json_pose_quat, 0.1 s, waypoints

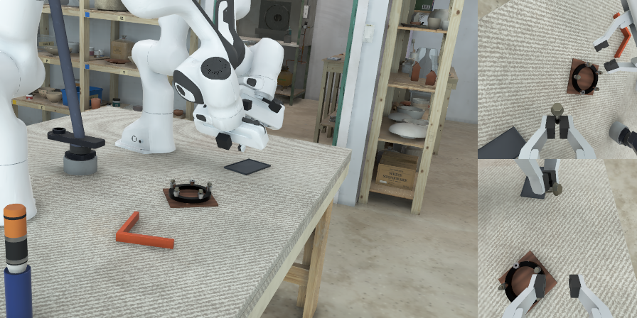R 496 15 169, 0 61 -79, 99 -8 -7, 28. L 492 143 186, 0 -48 -88, -61 -70 38, 5. Camera 952 -1217 528, -32 90 -29, 93 36 9
{"right": {"position": [0.496, 0.015, 0.169], "rotation": [0.242, -0.704, -0.632, -0.215], "gripper": 0.028}, "left": {"position": [0.492, 0.143, 0.186], "rotation": [0.234, 0.918, -0.310, 0.077], "gripper": 0.005}}

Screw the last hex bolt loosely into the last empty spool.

{"right": {"position": [0.510, 0.029, 0.149], "rotation": [0.246, -0.664, -0.663, -0.243]}, "left": {"position": [0.502, 0.100, 0.154], "rotation": [0.254, 0.798, -0.521, 0.166], "gripper": 0.006}}
